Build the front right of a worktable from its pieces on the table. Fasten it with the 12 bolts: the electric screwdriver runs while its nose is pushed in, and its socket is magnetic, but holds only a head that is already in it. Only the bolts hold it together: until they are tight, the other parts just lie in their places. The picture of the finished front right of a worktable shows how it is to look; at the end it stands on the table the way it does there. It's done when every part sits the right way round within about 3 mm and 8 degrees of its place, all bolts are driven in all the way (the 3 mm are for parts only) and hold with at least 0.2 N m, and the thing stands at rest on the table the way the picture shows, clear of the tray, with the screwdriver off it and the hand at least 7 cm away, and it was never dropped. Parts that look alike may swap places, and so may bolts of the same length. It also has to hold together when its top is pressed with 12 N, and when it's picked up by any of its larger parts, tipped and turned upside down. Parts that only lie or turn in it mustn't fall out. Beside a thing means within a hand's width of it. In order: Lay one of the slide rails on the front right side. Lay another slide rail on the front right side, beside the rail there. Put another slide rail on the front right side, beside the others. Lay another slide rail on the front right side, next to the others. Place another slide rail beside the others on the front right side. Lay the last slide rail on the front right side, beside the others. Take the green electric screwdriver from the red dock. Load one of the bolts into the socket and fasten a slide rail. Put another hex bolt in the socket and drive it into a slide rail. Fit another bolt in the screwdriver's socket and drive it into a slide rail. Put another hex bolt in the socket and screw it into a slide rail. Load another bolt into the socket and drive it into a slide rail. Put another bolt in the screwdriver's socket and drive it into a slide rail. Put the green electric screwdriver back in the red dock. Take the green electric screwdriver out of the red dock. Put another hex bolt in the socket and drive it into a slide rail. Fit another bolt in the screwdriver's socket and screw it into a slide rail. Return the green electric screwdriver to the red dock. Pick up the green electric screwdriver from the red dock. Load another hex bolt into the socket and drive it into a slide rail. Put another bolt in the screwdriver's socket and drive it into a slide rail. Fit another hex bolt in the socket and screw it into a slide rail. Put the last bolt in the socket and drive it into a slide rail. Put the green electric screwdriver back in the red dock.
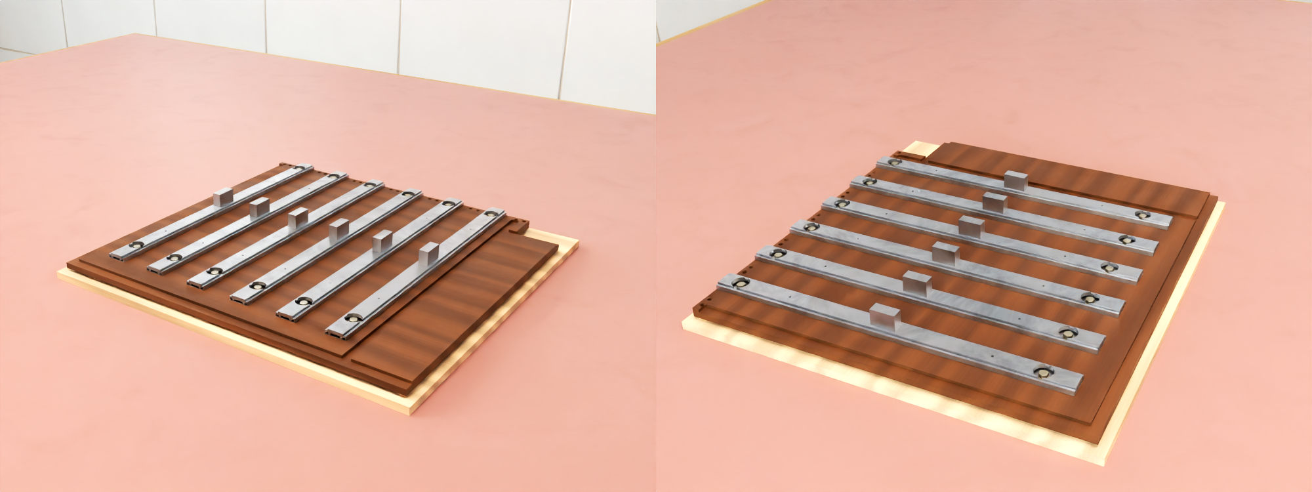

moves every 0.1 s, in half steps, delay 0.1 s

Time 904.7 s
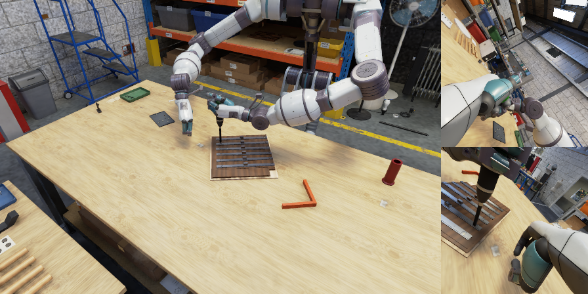C537 R456698539500600500509500400000t524543633i527573635m509554593e467632677 L487654546443488581582501558000t585383598i531442598m507448591e636612494

hold
L500498498
L501496496
L503492495
L503490493
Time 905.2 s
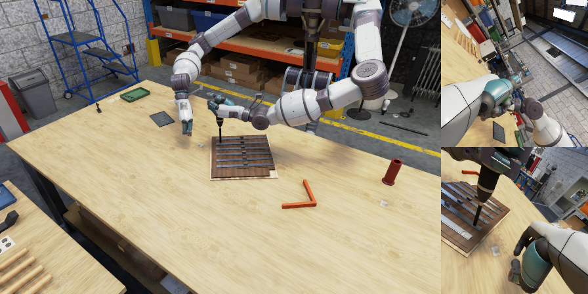C537 R456698539500600500509500400000t524543633i527573635m509554593e467632677 L487654546443488581582500558000t585383598i531442598m507448591e636612494

L501490496
L500490498
L500492500
hold
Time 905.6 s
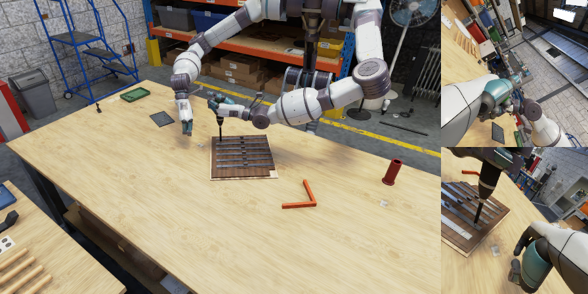C537 R456698539500600500509500400000t524543633i527573635m509554593e467632677 L487652545443488581582500558000t585383598i531442598m507448591e636611493

hold
hold
hold
hold
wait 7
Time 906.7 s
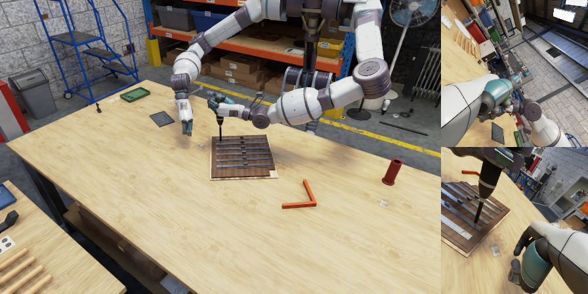C537 R456698539500600500509500400000t524543633i527573635m509554593e467632677 L487652545443488581582500558000t585383598i531442598m507448591e637611493

hold
hold
hold
hold
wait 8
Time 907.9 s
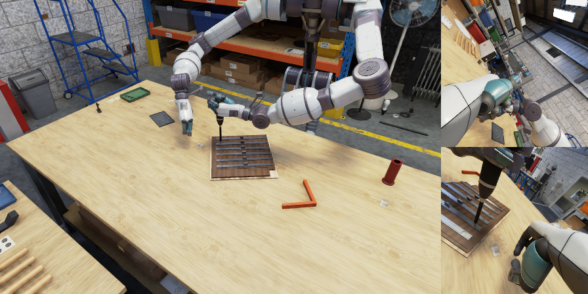C537 R456698539500600500509500400000t524543633i527573635m509554593e467632677 L487652545443488581582500558000t585383598i531442598m507448591e637611493

hold
hold
hold
hold
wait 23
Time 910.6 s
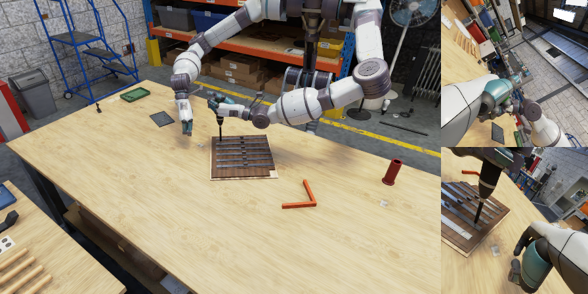C537 R456698539500600500509500400000t524543633i527573635m509554593e467632677 L487652545443488581582500558000t585383598i531442598m507448591e637611493

hold
hold
hold
hold
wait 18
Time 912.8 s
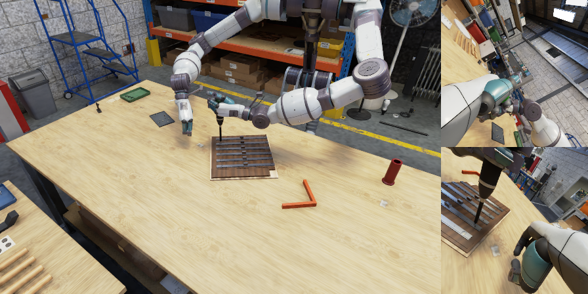C537 R456698539500600500509500400000t524543633i527573635m509554593e467632677 L487652545443488581582500558000t585383598i531442598m507448591e637611493

hold
hold
hold
hold
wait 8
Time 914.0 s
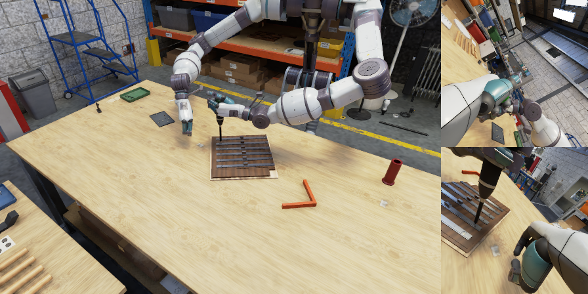C537 R456698539500600500509500400000t524543633i527573635m509554593e467632677 L487652545443488581582500558000t585383598i531442598m507448591e637611493

hold
hold
hold
hold
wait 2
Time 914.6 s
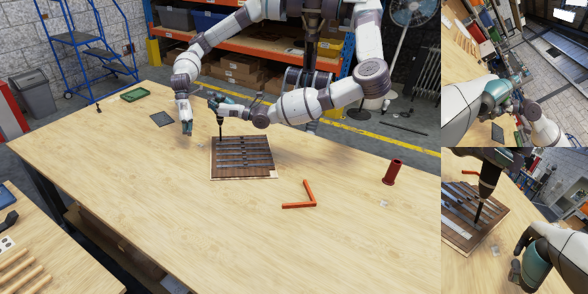C537 R456698539500600500509500400000t524543633i527573635m509554593e467632677 L487652545443488581582500558000t585383598i531442598m507448591e637611493

hold
hold
hold
hold
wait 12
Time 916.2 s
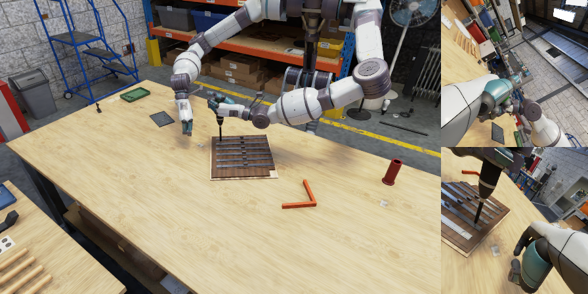C537 R456698539500600500509500400000t524543633i527573635m509554593e467632677 L487652545443488581582500558000t585383598i531442598m507448591e637611493

hold
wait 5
L500502498
L500504498
L500506498
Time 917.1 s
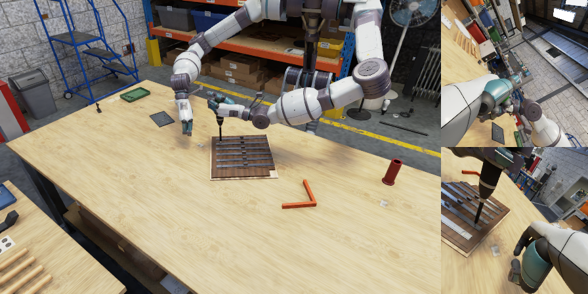C537 R456698539500600500509500400000t524543633i527573635m509554593e467632677 L487652545443488581582500558000t585383598i531442598m507448591e637611493

L500504500
L500504500498502498500
L502504500498504498500
L502502502498504500500
